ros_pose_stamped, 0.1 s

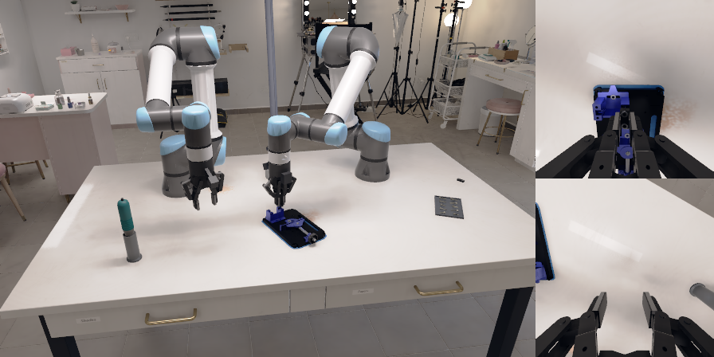R 492 -290 171, 0 1 -100, 42 -91 -1, 50. L 368 -37 89, 0 0 -100, -41 91 0, 12. Camera 1625 -210 785, -89 9 -44, 12 99 -3
right_pose: {position: {x: 0.4920, y: -0.2904, z: 0.1713}, orientation: {x: -0.977, y: -0.214, z: 0.001, w: 0.004}}
right_gripper: {position: 0.0500}
left_pose: {position: {x: 0.3682, y: -0.0369, z: 0.0885}, orientation: {x: 0.210, y: -0.978, z: 0.001, w: 0.001}}
left_gripper: {position: 0.0116}

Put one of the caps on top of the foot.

right_pose: {position: {x: 0.4920, y: -0.2905, z: 0.1711}, orientation: {x: -0.977, y: -0.214, z: 0.000, w: 0.005}}
left_pose: {position: {x: 0.3682, y: -0.0369, z: 0.0845}, orientation: {x: 0.210, y: -0.978, z: 0.001, w: 0.001}}
left_gripper: {position: 0.0000}
